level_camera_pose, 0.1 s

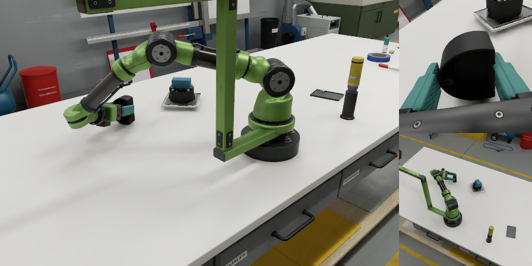R -270 448 1102, 35 26 90, 93 0 -36, 67. Camera 1269, -1 44 90, 100 2 0
R433612525535526590593500464067

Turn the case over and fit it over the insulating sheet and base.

R433612525535526590593500464057
